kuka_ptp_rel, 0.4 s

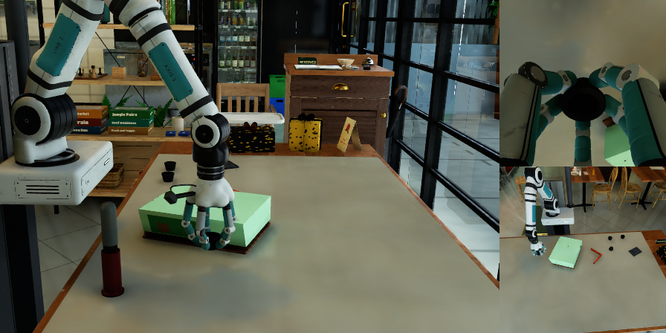R joints 17 21 126 0 33 -87, 458 -119 84, 0 0 -100, 34 94 0, 35, tips 0 -24 146, 24 -8 146, 16 21 146, -15 21 146, -24 -8 146. Torso joints 634. Base. Camera 534 -1257 573, 1 96 -27, 100 0 2

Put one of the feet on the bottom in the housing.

PTP_REL {A1 -8.55, A2 -3.54, A3 -3.85, A4 0.01, A5 7.35, A6 8.57}
GRIP(20.4)
